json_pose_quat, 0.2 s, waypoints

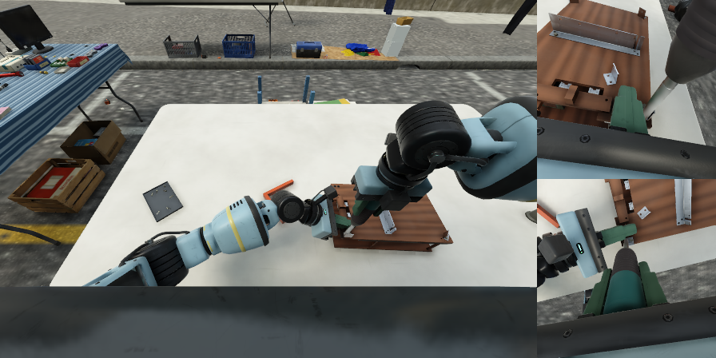R 367 -218 232, 1 -1 -100, -5 -100 0, 33. L 396 -233 93, -4 -90 -43, -100 5 0, 0. Base. Camera 155 1 608, 62 0 -78, 0 -100 0
{"right": {"position": [0.367, -0.218, 0.232], "rotation": [0.003, 1.000, -0.024, 0.007], "gripper": 0.033}, "left": {"position": [0.396, -0.233, 0.093], "rotation": [0.384, 0.583, -0.614, 0.368], "gripper": 0.000}, "base": [0.000, 0.000, 0.000]}

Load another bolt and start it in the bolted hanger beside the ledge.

{"right": {"position": [0.367, -0.218, 0.230], "rotation": [0.001, 1.000, -0.024, 0.007], "gripper": 0.000}, "left": {"position": [0.396, -0.231, 0.079], "rotation": [0.374, 0.591, -0.621, 0.354]}}
